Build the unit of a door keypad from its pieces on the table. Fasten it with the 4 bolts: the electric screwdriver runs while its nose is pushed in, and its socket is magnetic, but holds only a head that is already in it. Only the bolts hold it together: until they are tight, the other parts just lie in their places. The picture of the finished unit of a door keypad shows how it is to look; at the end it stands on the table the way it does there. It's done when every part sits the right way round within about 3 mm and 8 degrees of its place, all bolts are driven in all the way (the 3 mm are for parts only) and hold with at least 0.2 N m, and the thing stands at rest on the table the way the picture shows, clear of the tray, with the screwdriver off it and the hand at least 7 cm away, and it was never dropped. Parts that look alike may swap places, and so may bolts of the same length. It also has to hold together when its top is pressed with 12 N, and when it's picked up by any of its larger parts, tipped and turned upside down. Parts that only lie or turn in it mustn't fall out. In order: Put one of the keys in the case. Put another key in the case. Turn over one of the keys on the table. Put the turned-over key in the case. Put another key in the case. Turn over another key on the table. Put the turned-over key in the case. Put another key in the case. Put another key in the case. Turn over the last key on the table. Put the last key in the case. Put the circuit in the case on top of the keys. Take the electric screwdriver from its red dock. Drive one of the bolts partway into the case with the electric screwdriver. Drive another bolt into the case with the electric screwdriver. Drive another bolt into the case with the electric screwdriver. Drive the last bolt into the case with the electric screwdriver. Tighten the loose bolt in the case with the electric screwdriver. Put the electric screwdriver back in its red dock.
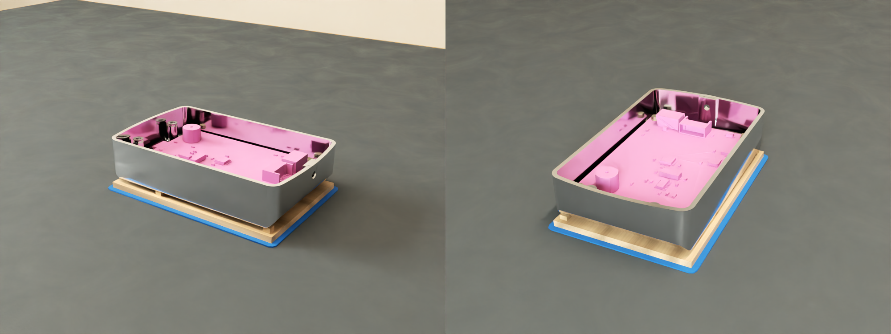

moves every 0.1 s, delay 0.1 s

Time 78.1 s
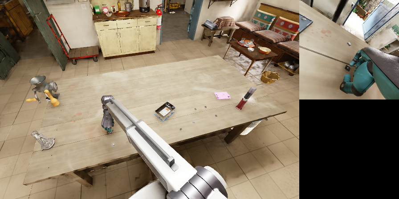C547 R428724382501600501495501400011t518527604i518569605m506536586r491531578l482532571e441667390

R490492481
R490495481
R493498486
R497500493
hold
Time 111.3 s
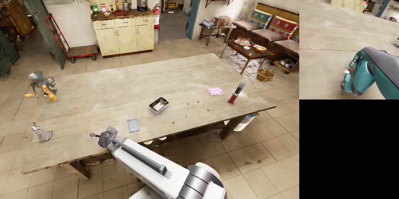C547 R426723365464593505531507595007t518529604i518566605m506537587r491531578l482533570e458664322

R503505500500512502500
R502504500500508501500
R501502501500504500500
hold
hold
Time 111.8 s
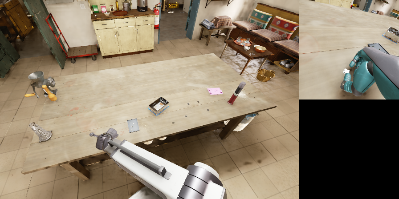C547 R426724365463592510543507590007t518529604i518566605m506537587r491531578l482533570e456666320

hold
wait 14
R499503502500496500500
R497506504500490500500
R497507504499491500500
R499507503
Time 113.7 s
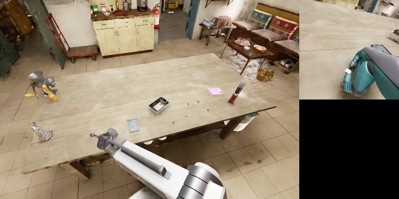C547 R425726366463593506534507594007t518529604i518566605m506537587r491531578l482533570e457668322

R500506502
R500504502
R500503501
hold
Ri499502502
hold
Ri499503503
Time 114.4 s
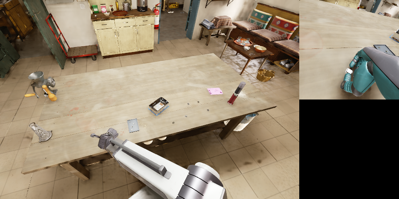C547 R425727366463593506533507594006t518529604i518565604m506537587r491531578l482533570e457669323

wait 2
Ri499503503
Ri499504503
Rt500501501i499502503
Rt500504500i500497501
Rt500505500i500496500
R499502500
Rt500503500i501496500
Ri501496500
Rt500502501i501496500
